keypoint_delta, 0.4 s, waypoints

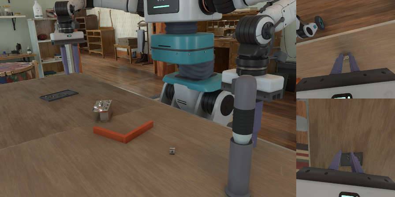R -345 201 1080, 0 100 0, -81 0 -59, 35. L 224 291 543, 0 100 0, 53 0 -85, 23. Base. Camera 323, -1 30 95, 100 5 0

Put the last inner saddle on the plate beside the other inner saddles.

R499500502502501498502501498 L450450529482500519518500485 B500500500
